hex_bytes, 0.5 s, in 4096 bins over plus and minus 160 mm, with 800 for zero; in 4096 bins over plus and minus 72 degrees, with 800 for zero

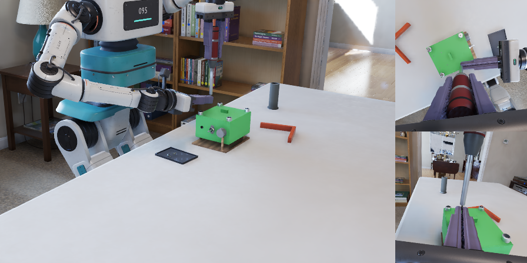R 51 466 1632, 73 16 66, 67 0 -74, 2. L 61 315 1638, 0 100 0, -74 0 -67, 34. Camera 615, 1 34 94, 100 -3 0

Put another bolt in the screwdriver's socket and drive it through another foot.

800800800800800800FF38017FC82F800800800FFF
